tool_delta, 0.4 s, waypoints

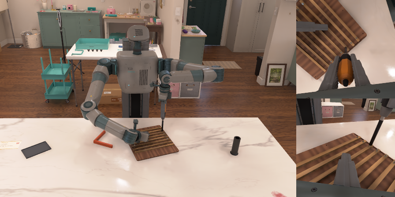R 15 985 1435, 36 46 81, 91 0 -41, 0. L 120 861 1478, 0 100 0, 24 0 97, 27. Base. Camera 1775, 1 45 89, 100 -3 0

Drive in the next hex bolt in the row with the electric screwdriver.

R498500502500499500500 L500501506500500500490 B500500500
